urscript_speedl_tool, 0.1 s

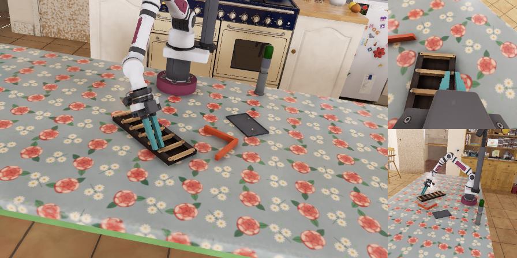R -37 607 899, 39 84 -39, -74 4 -67, 12. Camera 644, 6 51 86, 99 -12 0

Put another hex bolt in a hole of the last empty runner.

speedl(in_tool([0.036, -0.008, -0.063, 0.00, 0.00, 0.00]), a=5)
rq_move(216)
